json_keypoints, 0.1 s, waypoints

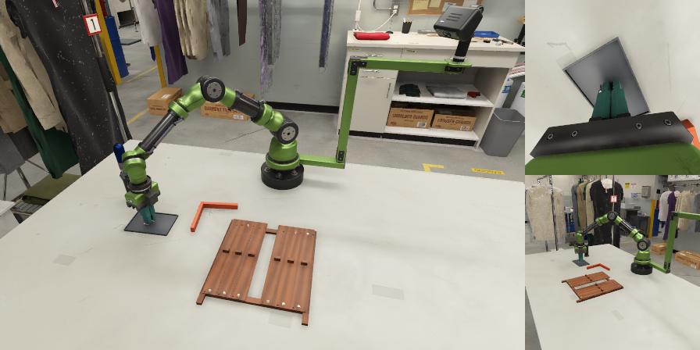R 352 -381 19, 0 -3 -100, -97 23 0, 6. Camera 987 174 691, -80 -21 -56, -24 97 -2
{"arm": {"points": [352.7, -377.5, 139.2, 364.8, -384.2, 19.3, 339.5, -378.3, 19.2]}}

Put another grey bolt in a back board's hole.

{"arm": {"points": [373.0, -308.8, 178.0, 379.2, -327.5, 59.2, 359.6, -323.6, 59.2]}}
